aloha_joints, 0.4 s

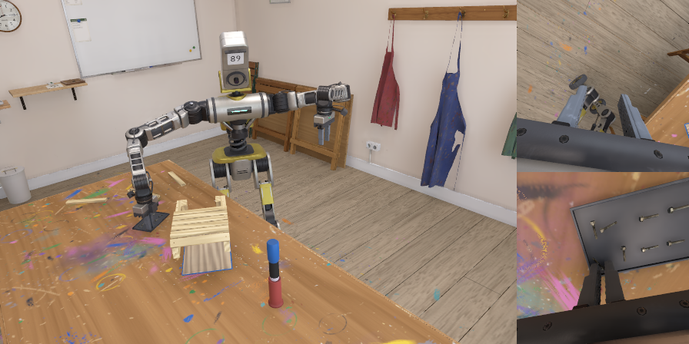R joints 64 67 -83 76 -96 71 -50, 445 -462 19, 0 0 -100, -86 51 0, 8. L joints 114 72 -97 111 -77 102 -96, 379 332 283, 0 0 -100, 69 -72 0, 46. Torso joints 388. Base. Camera 1863 -213 868, -90 15 -42, 19 98 -6
[1.995, 1.251, -1.696, 1.940, -1.339, 1.782, -1.671, 0.42, 1.114, 1.161, -1.450, 1.318, -1.675, 1.232, -0.874, 0.07, 0.388, 0.000, 0.000, 0.000]

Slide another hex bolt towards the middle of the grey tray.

[1.995, 1.249, -1.695, 1.939, -1.338, 1.782, -1.670, 0.42, 1.110, 1.163, -1.451, 1.319, -1.674, 1.227, -0.875, 0.07, 0.388, 0.000, 0.000, 0.000]
